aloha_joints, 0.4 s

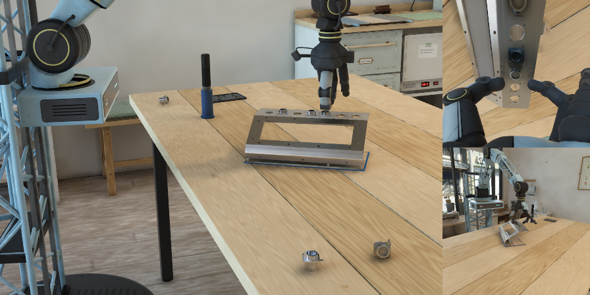R joints 6 39 13 96 -11 46 -57, 764 41 133, 0 0 -100, 35 94 0, 42, tips 0 -34 158, 30 124 157, 0 32 160, -30 123 159. Torso joints 457. Camera 408 -1680 579, 3 95 -31, 100 -4 -3
[0.105, 0.683, 0.228, 1.671, -0.200, 0.807, -1.001, 0.28, 0.000, -0.034, 0.158, 0.030, 0.124, 0.157, 0.000, 0.032, 0.160, -0.030, 0.123, 0.159, 0.457]

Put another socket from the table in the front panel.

[0.105, 0.681, 0.229, 1.670, -0.199, 0.813, -1.001, 0.28, 0.000, -0.033, 0.158, 0.030, 0.124, 0.157, 0.000, 0.032, 0.160, -0.030, 0.125, 0.156, 0.457]
